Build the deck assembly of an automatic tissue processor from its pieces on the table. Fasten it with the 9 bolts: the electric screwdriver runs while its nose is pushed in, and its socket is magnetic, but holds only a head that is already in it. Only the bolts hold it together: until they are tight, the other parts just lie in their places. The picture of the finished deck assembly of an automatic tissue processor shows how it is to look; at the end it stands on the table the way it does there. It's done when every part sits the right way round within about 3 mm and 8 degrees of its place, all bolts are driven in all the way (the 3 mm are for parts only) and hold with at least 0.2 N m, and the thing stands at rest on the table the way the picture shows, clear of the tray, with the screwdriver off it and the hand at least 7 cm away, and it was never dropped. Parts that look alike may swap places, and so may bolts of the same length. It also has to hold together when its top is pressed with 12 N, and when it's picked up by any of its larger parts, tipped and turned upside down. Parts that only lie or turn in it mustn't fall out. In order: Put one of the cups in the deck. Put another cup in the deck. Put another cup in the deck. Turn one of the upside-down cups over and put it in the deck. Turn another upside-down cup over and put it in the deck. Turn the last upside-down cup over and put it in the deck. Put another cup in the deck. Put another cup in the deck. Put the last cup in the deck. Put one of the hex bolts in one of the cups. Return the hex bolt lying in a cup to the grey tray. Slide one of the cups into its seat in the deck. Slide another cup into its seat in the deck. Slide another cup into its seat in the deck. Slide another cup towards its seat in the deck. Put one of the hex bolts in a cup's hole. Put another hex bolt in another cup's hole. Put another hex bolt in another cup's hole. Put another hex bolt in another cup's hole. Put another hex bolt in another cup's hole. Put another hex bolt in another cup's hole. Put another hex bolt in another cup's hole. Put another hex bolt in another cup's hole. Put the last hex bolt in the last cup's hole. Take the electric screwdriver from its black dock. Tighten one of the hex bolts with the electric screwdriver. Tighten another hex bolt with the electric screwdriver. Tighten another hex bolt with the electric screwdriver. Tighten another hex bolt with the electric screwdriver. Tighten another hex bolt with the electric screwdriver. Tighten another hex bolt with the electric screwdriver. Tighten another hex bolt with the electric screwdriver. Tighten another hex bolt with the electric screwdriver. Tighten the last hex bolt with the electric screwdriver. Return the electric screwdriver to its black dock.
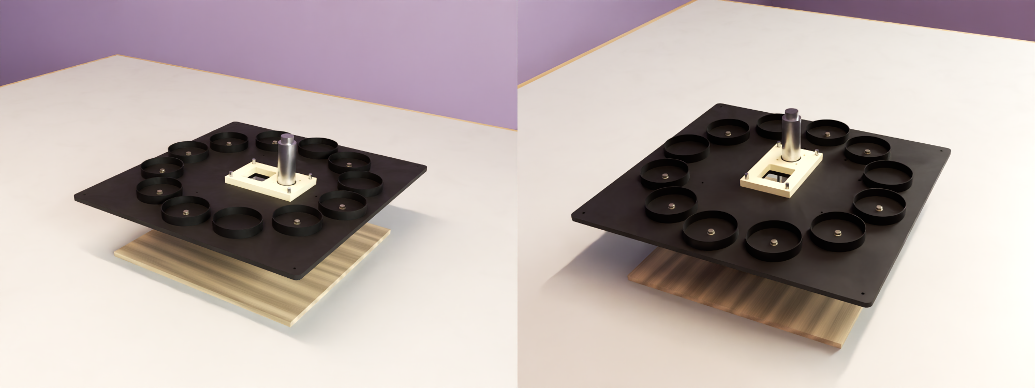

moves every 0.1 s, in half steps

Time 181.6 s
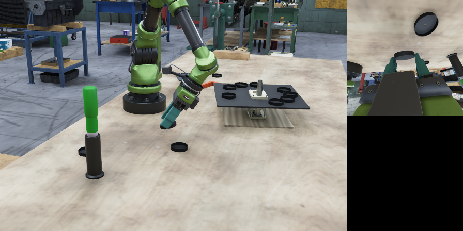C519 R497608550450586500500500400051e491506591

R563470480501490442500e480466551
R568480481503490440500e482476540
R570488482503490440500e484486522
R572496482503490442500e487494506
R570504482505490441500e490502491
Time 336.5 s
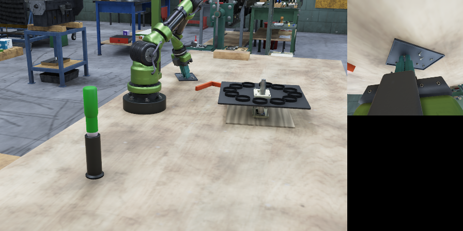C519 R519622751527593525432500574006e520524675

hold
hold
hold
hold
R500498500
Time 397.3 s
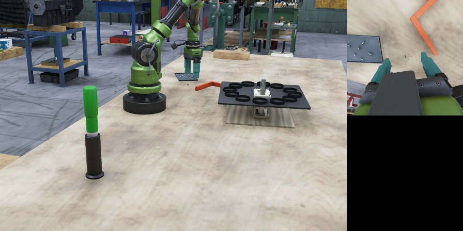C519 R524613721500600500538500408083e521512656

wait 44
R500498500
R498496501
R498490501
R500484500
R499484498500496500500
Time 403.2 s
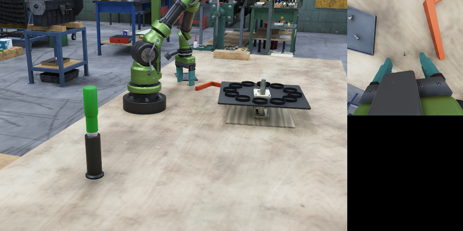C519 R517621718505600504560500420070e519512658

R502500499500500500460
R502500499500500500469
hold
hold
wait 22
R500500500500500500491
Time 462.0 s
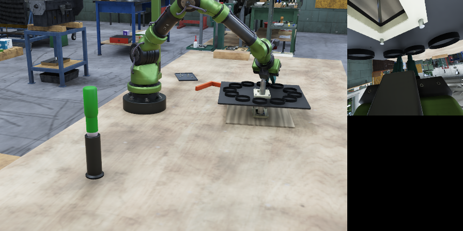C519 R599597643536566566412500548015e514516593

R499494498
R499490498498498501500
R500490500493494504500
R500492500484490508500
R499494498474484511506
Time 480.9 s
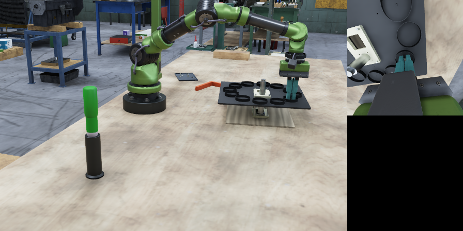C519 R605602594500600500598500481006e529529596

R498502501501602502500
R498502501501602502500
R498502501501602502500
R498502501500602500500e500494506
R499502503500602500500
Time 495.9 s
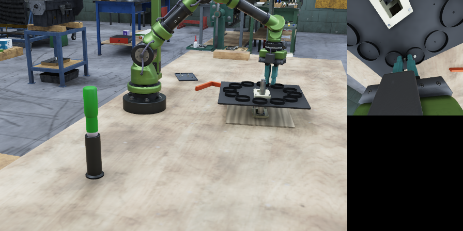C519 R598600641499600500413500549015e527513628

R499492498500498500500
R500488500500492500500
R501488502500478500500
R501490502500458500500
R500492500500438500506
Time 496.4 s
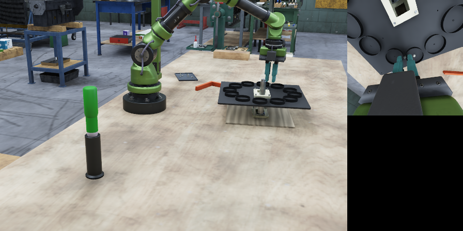C519 R598598642499600500405499533015e526512627

R500496500500422500500
R500500500500412500500
R502500499500406500500e503506478
R500500500500406500500
R500500500500406500500
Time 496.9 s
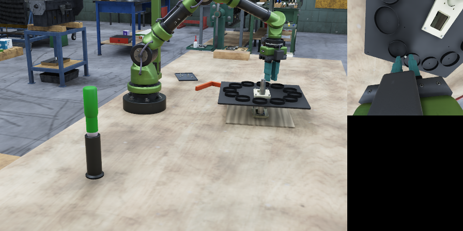C519 R598597642499600500412499452021e527514623

R500500500500406500500
R500500500500406500500
R500500500502406499500
R499500498500406500500e503508478
R500500500500404500500
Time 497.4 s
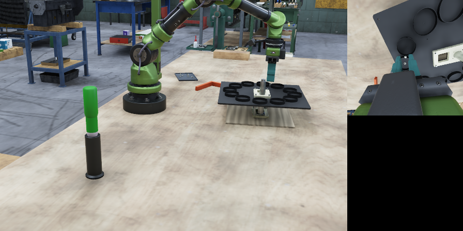C519 R597597641500600500474500403021e527515618

R500500500500404500500
R500500500499406498500
R500500500500406500500
R499500498500412500500
R500500500500424500500
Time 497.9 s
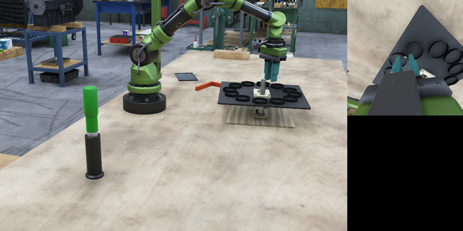C519 R597597641500600500566500425021e528517614

R500500500500440500500e504508486
R500502500500460500500
R500502500500478500500
hold
hold
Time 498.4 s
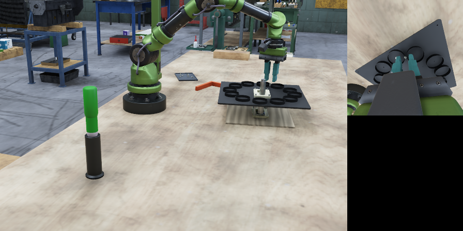C519 R597597641500600500587500451021e528518612

R500500500500500500500
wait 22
R500502500500500500494
R500506500
R499512498500500500492
R499512498
R500510500
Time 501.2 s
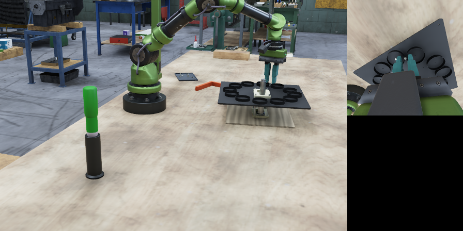C519 R597599641500600500587500451013e529519612

hold
R501504502
hold
hold
R500500500500500500487
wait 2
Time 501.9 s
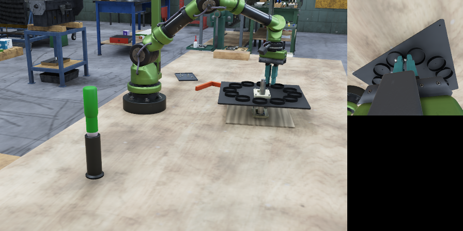C519 R597600641500600500587500451013e529519612

hold
hold
hold
hold
hold
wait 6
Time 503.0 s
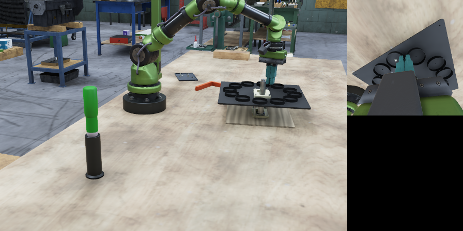C519 R597600641500600500587500451005e529519612

R498498501
R497494499
R499488498
R503486497500494500500
R512486485500480500500
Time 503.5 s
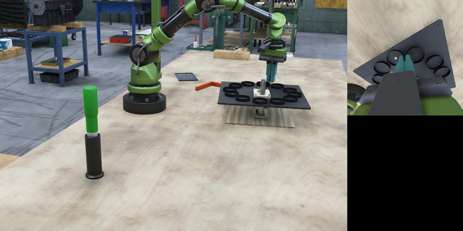C519 R598598640500600500589500455005e528518612

R524486471500466500500
R537492454500446500500
R546498442500430500500
R548502441499428498500
R541504448499434498500
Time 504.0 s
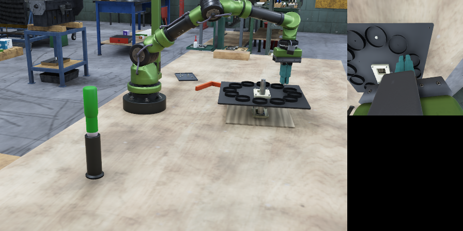C519 R607596628500600500600500503005e533525609

R529506462499452498500
R519508476499472498500
R509508489500486500500
R503508497
R500506500
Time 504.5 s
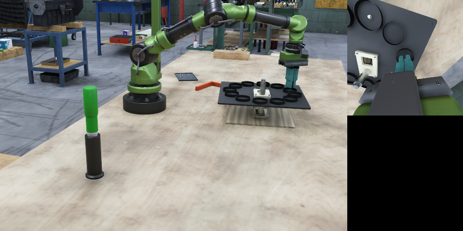C519 R612598622500600500596500529005e536530608

R500504500
hold
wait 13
R500502500
R500504500
R498506501
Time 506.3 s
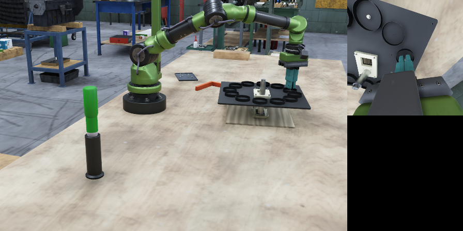C519 R612599622500600500596500528005e536531608

R498508501
R500506500
R500504500
R502502499
R503502501
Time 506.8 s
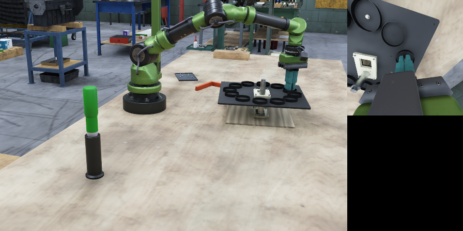C519 R612600622500600500596500528005e536531608

hold
R501500504
R499500503
R496502499
hold
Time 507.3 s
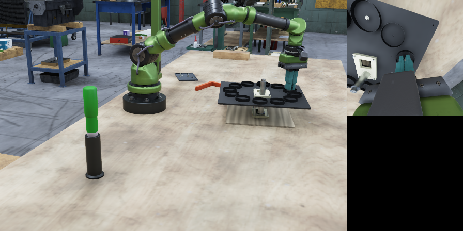C519 R612601623500600500596500528005e536531608

R499502496
R501502496
R503502497
hold
R501502502
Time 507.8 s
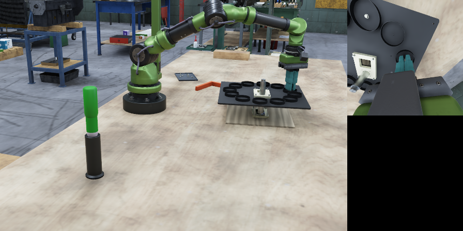C519 R612601622500600500596500528005e537531608

R499502504
R500502506
R500502506
R500502506500500500500
hold
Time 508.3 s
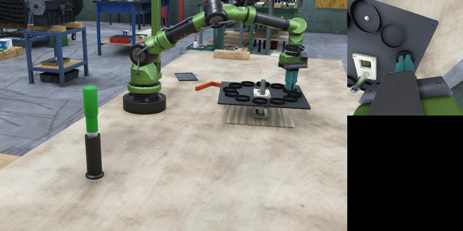C519 R612601623500600500596500528005e537531608

R501502504
R501502502
R501502502
R500502500
hold
R499502498
R502502499
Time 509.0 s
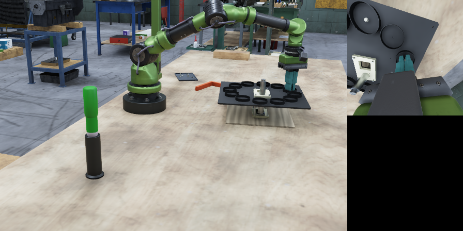C519 R612601624500600500596500528005e537531608

hold
R501502502
R499502503e500504494
R498502501
hold
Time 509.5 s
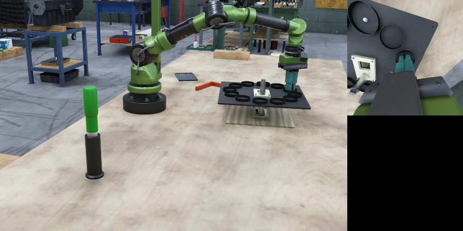C519 R613601624500600500596500528005e537532608

hold
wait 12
R498502501500502500500
R498504501500518500500
R498504501501540502500
R498504501501566502500
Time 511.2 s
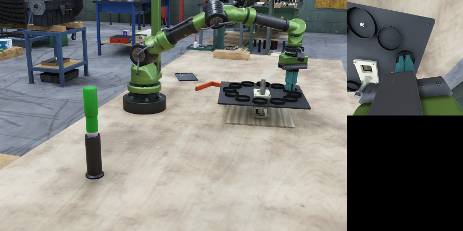C519 R613601624501600500598499519005e537531608

R500504500501588502500
R500504500501600502500
R500504500501604502500e502498506
R500504500501604502500
R500504500501602502500
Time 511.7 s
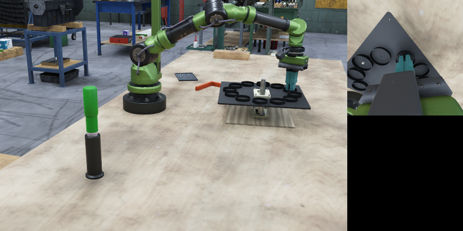C519 R613601624500600500571500430005e537530610

R500504500500602500500
R498504501500604500500
R498504501501604502500e500498506
R498504501501604502500
R498504501501602502500
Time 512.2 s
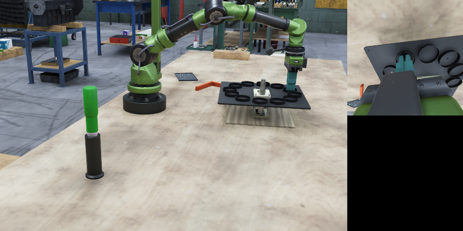C519 R613601624500600500482500402005e537529613

R498504501501602502500
R498504501501604502500
R498504501500604500500e500496506
R498504501500604500500
R498502501501602502500
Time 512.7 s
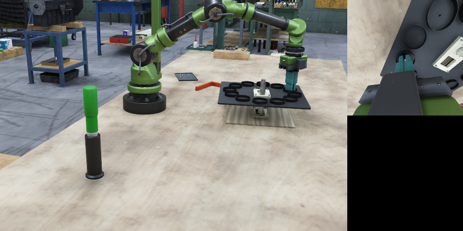C519 R613602623500600500413500451005e537527616

R498504501501602502500
R498504501500604500500
R498504501500604500500
R498504501501604502500
R499504503501602502500e501500510
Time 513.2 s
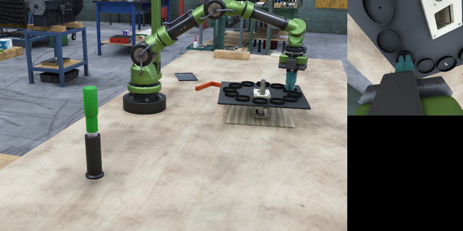C519 R613602623500600500415500553005e537526620

R499502503500602500500
R499502503500604500500
R499500503501602502500
R501500502501584502500
R500498500500564500500
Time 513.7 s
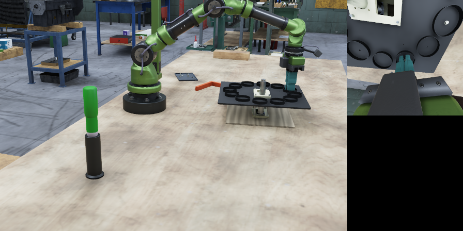C519 R613602623500600500484500599005e537525624

R500498500500536500500
R498496501500512500500
hold
hold
hold
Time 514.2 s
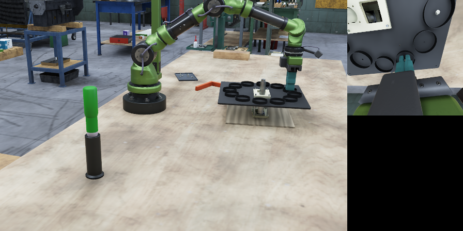C519 R612602624500600500507500600005e537524625

hold
hold
hold
hold
hold
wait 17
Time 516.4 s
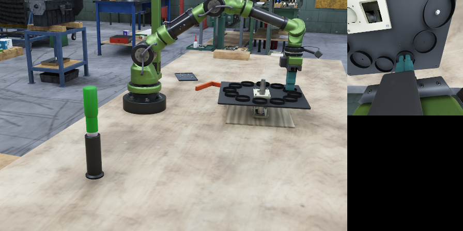C519 R612602624500600500507500600005e537524625

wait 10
R499496498
hold
R499498498500500500515
R499498498500500500509
hold
hold
hold
hold
hold
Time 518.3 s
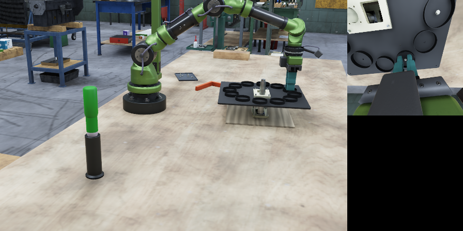C519 R612601623500600500507500600014e537524625

hold
R500498500
R500492500
R500486500
R500482500
R499480503500494500500
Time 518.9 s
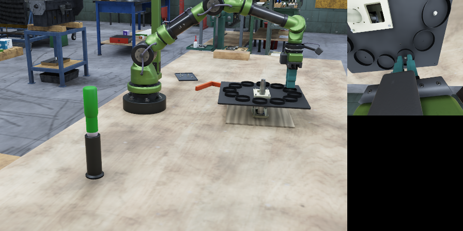C519 R612598623500600500507500600014e536524625

R498478505500484500500
R495482510500466500500
R492488513500444500500
R491494516500426500540e492492488
R489498518500414500540
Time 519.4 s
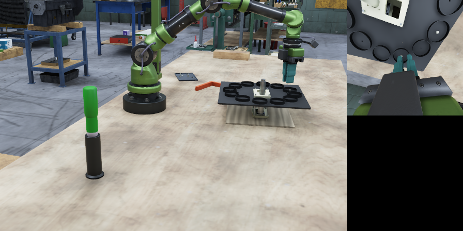C519 R610594627500600500458500591014e534521625

R488500521500406500540
R488498521500402500540
R486498522500402500540
R486500522500404500533
R488500521500404500500e494496487
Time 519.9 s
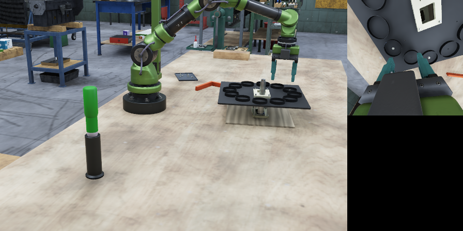C519 R607594633500600500402500521068e532519623

R488502521500404500500
R488504519500414500500
R490506514500430500500
R492508509500450500500
R496508506500472500500
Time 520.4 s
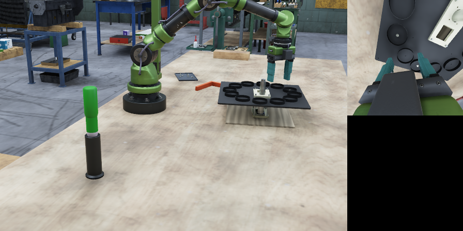C519 R604596637500600500410500457067e531518621

R499506504500488500500
R499504503500496500500
hold
hold
hold
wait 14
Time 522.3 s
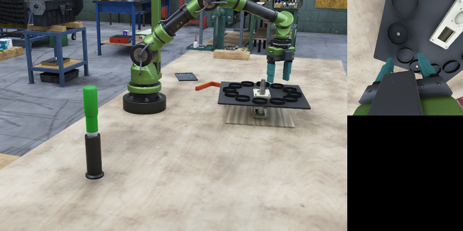C519 R604596637500600500411500454067e531518621

R500504500
R500514500
R500522500
R500522500
R498516501
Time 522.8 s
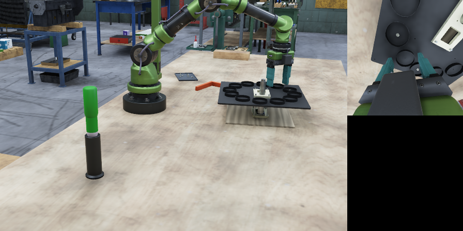C519 R604600637500600500411500454067e532519620

R500510500
R500508500
hold
R500502500
R500500500500500500460
R500500500500500500460
R500500500500500500460
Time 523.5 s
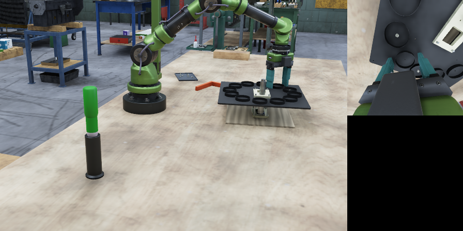C519 R604602638500600500411500454067e532520620

hold
hold
R500500500500500500460
R500500500500500500490
R500500500500500500490
R500500500500500500490
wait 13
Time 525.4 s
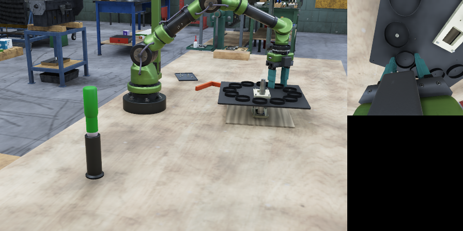C519 R604602638500600500411500454051e532520620

hold
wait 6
R499500503
R497498503
hold
R498500501
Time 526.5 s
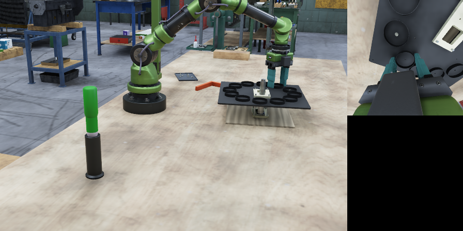C519 R603602638500600500411500454051e532519620

hold
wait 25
R500500500500500500515
R500500500500500500512
hold
hold
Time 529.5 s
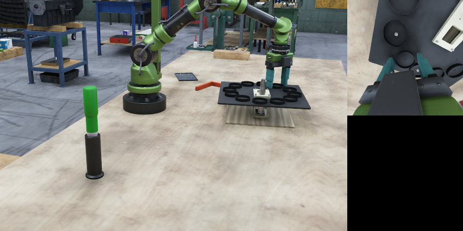C519 R603602638500600500411500454063e532519620

hold
hold
R500498500
R500496500
R498492501
R498486501
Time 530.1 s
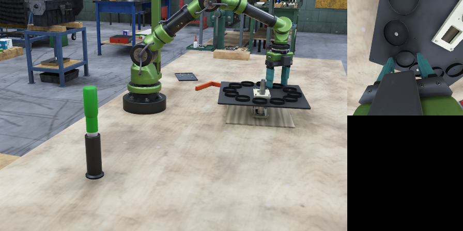C519 R603601638500600500411500454063e531519620

R499482503
R497478510500492500500
R492478520500484500461e494492500
R482482540500470500500
R473490558500454500500
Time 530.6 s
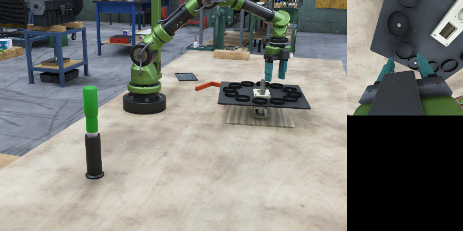C519 R602596641500600500416500446063e529516621

R465496577499440498500
R458500586497432499500
R451504591497428499500
R448506590500428500500
R448506590500428500500e497496516
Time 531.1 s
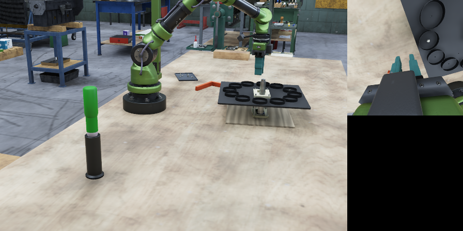C519 R589596666501600499469500405024e526512627

R448506588500428500500
R448508588502428499500
R448510588501430497500
R445514587501430497500
R443518585500430500500
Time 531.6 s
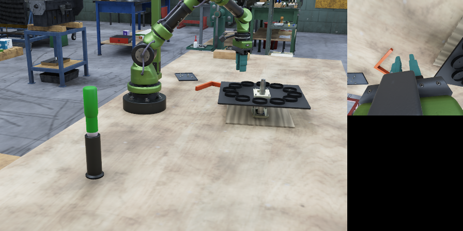C519 R574599690503600501536500407024e526512634

R440516584500430500500
R440512584502430499500e515516531
R440512584502432499500
R439512582502432499500
R439512580502430499500
